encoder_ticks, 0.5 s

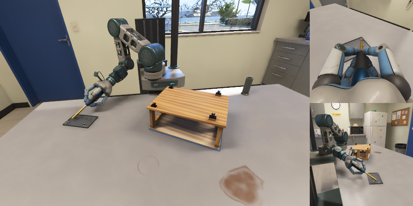R joints 13 117 51 144 -67 -16 35, 296 -414 67, 57 -69 -44, -74 -22 -63, 19, tips 0 -19 155, 19 0 155, 0 19 155, -19 0 155. Torso joints 536. Base. Camera 1024 -125 448, -86 10 -51, 14 99 -4
2196,3378,2632,3684,1287,1870,2448,19,0,-19,155,19,0,155,0,19,155,-19,0,155,536,0,0,2048

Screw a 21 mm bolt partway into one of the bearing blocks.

2211,3357,2605,3701,1290,1869,2461,4,1,1,144,-15,0,131,5,-13,133,15,0,130,526,0,0,2048
